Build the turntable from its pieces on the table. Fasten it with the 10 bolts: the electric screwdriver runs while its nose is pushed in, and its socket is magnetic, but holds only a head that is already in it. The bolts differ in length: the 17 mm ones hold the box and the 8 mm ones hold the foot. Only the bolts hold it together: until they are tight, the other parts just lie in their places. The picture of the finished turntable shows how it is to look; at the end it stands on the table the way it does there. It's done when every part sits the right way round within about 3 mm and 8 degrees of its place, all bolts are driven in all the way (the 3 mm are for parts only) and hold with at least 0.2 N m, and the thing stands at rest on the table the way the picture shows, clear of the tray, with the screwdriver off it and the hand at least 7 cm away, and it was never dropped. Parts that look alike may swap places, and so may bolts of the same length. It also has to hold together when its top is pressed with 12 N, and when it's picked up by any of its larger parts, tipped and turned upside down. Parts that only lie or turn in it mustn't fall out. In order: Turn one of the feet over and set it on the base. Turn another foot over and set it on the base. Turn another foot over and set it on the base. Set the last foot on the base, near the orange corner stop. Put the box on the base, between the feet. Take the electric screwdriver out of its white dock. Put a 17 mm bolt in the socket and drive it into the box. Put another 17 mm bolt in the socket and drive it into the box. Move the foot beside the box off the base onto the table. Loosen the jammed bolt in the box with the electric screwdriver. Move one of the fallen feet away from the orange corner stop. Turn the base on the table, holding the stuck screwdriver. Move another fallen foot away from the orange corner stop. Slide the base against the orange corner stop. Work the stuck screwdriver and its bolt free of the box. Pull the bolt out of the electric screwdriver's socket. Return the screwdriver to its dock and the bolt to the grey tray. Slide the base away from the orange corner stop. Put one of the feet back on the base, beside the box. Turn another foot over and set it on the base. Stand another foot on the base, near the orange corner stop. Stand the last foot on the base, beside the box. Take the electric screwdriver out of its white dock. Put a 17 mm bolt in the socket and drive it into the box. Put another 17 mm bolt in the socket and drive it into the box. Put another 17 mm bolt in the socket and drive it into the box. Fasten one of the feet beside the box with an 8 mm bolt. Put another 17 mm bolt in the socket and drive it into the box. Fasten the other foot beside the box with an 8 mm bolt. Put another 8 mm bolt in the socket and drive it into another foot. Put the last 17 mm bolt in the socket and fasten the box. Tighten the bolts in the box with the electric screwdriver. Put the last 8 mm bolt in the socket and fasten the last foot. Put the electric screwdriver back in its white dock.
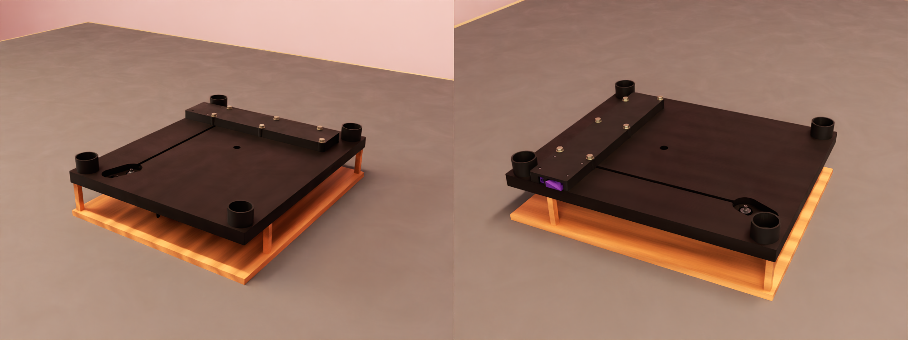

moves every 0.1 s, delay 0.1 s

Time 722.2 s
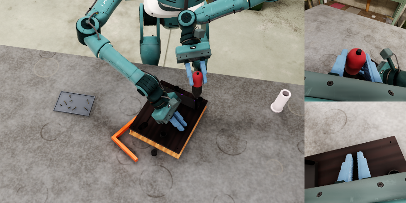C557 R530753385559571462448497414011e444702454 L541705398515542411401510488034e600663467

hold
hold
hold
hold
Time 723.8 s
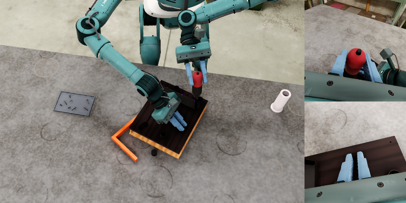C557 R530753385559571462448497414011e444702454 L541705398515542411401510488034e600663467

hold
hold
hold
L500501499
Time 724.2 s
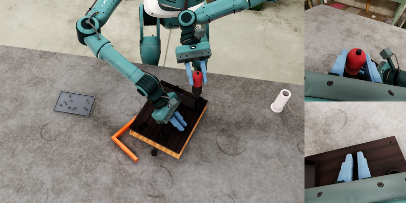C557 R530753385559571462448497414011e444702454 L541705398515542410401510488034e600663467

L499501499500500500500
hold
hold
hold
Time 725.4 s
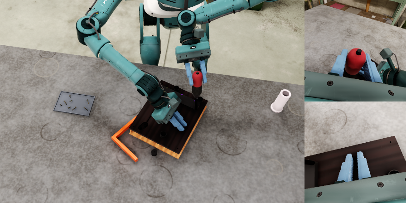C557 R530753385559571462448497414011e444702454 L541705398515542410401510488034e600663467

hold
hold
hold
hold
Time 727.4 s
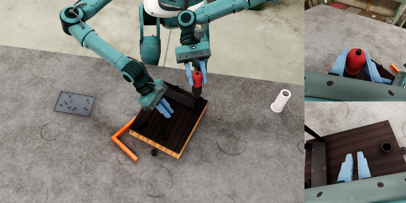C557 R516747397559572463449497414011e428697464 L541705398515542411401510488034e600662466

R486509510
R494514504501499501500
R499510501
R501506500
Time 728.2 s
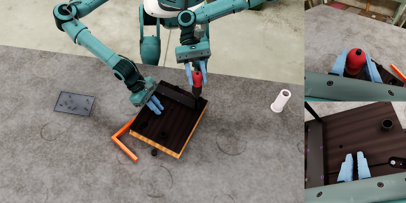C557 R509753402558573465450498413011e423698469 L541705398515542411401510488034e600662467

hold
L500501499
hold
hold
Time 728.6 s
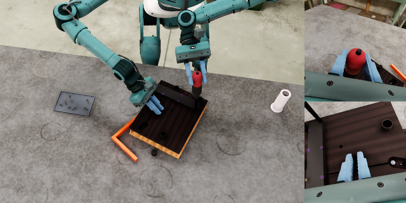C557 R509753402559573465450498413011e422698469 L541705398515542410401510488034e600662467

hold
hold
hold
hold
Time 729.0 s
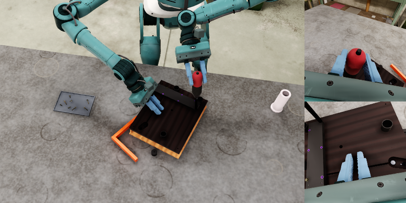C557 R509753402559573465450498413011e422698469 L541705398515542410401510488034e600662467

hold
hold
hold
hold
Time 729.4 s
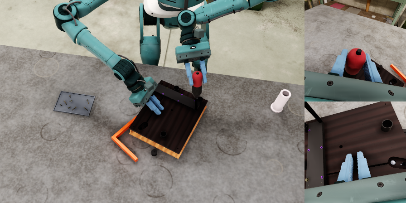C557 R509753402559573465450498413011e422698469 L541705398515542410401510488034e600662467

hold
hold
hold
hold
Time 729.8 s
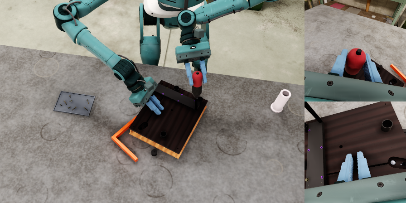C557 R509753402559573465450498413011e422698469 L541705398515542410401510488034e600662467

hold
hold
hold
hold
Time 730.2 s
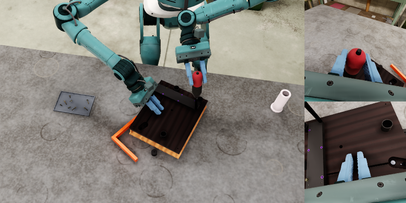C557 R509753402559573465450498413011e422698469 L541705398515542410401510488034e600662467

hold
hold
hold
hold
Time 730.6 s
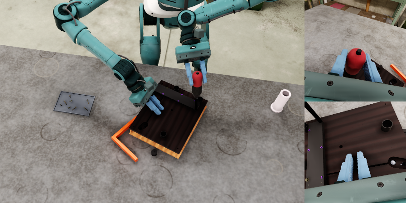C557 R509753402559573465450498413011e422698469 L541705398515542410401510488034e600662467

hold
hold
hold
hold
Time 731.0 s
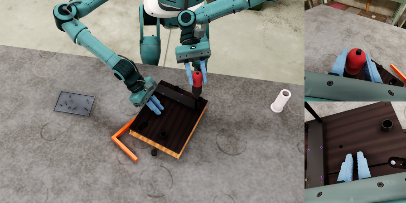C557 R509753402559573465450498413011e422698469 L541705398515542410401510488034e600662467

hold
hold
hold
hold
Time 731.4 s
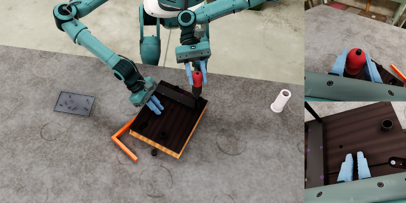C557 R509753402559573465450498413011e422698469 L541705398515542410401510488034e600662467

hold
hold
hold
hold
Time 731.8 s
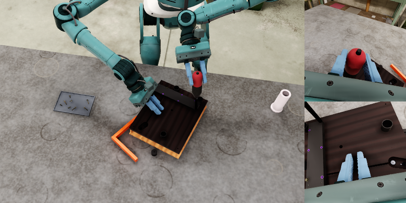C557 R509753402559573465450498413011e422698469 L541705398515542410401510488034e600662467

hold
hold
hold
hold
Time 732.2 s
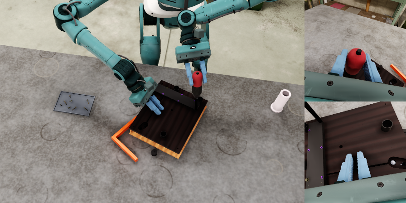C557 R509753402559573465450498413011e422698469 L541705398515542411401510488034e600662467

hold
hold
hold
hold
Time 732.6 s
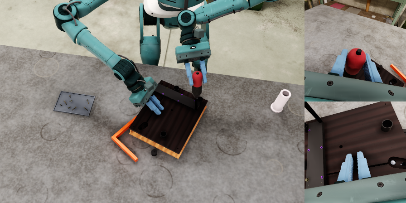C557 R509753402559573465450498413011e422698469 L541705398515542410401510488034e600662467

hold
hold
hold
hold
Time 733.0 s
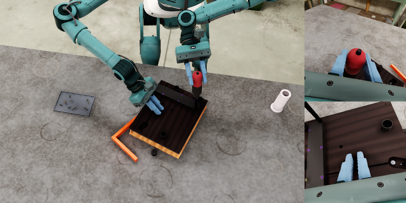C557 R509753402559573465450498413011e422698469 L541705398515542410401510488034e600662467

hold
hold
hold
hold
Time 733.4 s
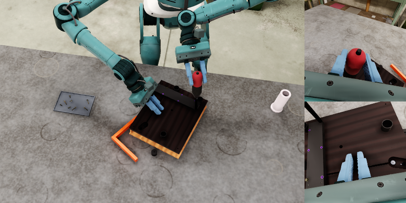C557 R509753402559573465450498413011e422698469 L541705398515542410401510488034e600662467

hold
hold
R499508500 L501501499
R499509500 L502500499
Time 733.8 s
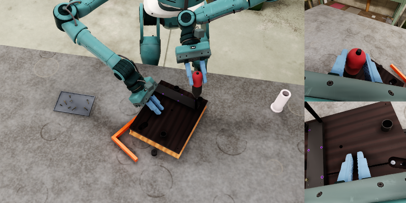C557 R509753402559573465450498413011e422698469 L541705398515542410401510488034e600662467

R499510500 L502500499
R499511500 L502500499
hold
hold
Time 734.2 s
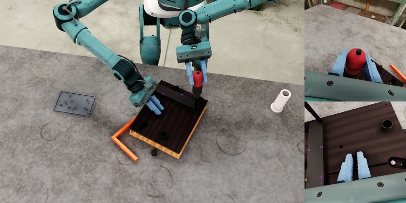C557 R509753402559572464450498413011e422699469 L541705398514542410401509489034e601662467

L501500499
hold
hold
hold
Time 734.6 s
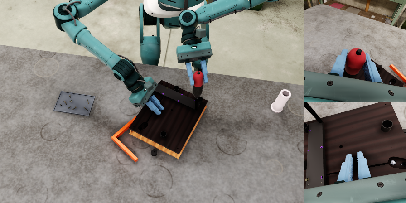C557 R509753402559572464450498413011e422699469 L541705398514542410401508488034e601662467

hold
hold
hold
hold
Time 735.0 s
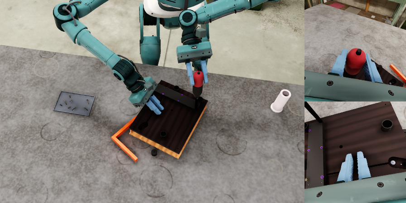C557 R509753402559572464450498413011e422699469 L541705398514542410401508488034e601662467

hold
hold
hold
hold
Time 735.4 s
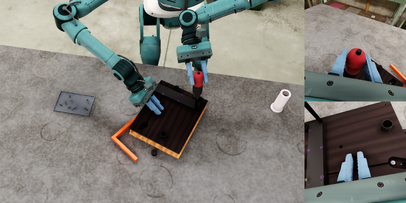C557 R509753402559572464450498413011e422699469 L541705398514542410401508488034e601662467

hold
hold
hold
R499512500
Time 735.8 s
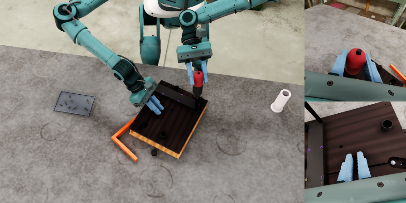C557 R509753402559572464450498413011e422699469 L541705398514542410401508488034e601662467

L501500499500500499500
R499513500 L501499499500500500500
L501499499
R499514500 L501499499500500500500
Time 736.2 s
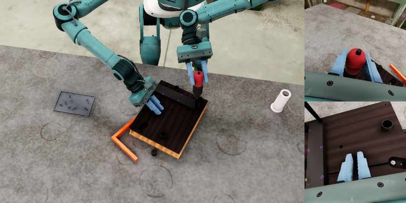C557 R509753402559572464450498413011e422699469 L542705398514542410401508488034e602662467

L501498499
L501498499500500500500
R499515500
hold
